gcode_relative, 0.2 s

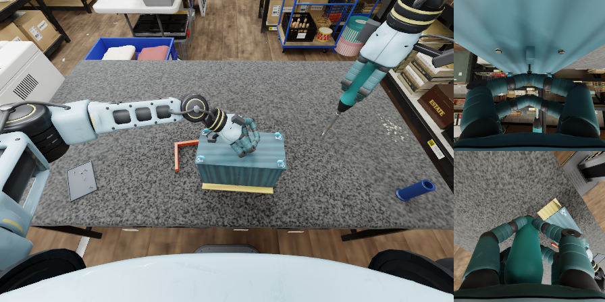R 453 -285 1160, 3 0 -100, -71 71 -2, 6, tips 22 -11 128, 19 11 129, -19 4 126, -19 -8 127. L 435 -90 978, -6 -79 -61, 100 -7 0, 0, tips 19 5 109, 19 -6 109, -19 -6 109, -19 6 109. Base. Head 0 58. Camera 124 0 1433, 53 0 -85, 0 -100 0

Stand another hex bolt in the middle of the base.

T1 G91 G1 X0.0 Y0.0 Z0.0 A0.0 B0.0 C0.0 S0.0
T2 G91 G1 X0.5 Y4.2 Z1.7 A0.9 B0.3 C-0.1 S0.0
